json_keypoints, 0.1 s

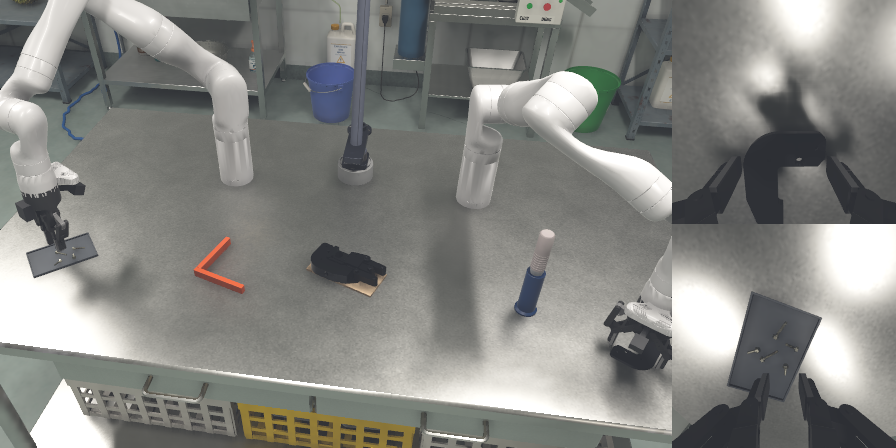R 460 -644 72, 6 -3 -100, 50 87 0, 32. L 544 641 15, 0 -1 -100, -53 -85 1, 85. Camera 1390 157 978, -76 -12 -64, -15 99 0
{"right": {"points": [453.2, -639.5, 192.0, 447.2, -666.2, 72.3, 473.3, -620.9, 72.3]}, "left": {"points": [544.4, 642.4, 135.2, 516.4, 596.6, 15.6, 571.9, 686.3, 14.9]}}

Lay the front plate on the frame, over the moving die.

{"right": {"points": [453.1, -639.6, 192.0, 447.2, -666.2, 72.3, 473.3, -621.0, 72.3]}, "left": {"points": [544.6, 641.2, 135.2, 527.0, 613.5, 15.3, 561.4, 669.1, 15.2]}}
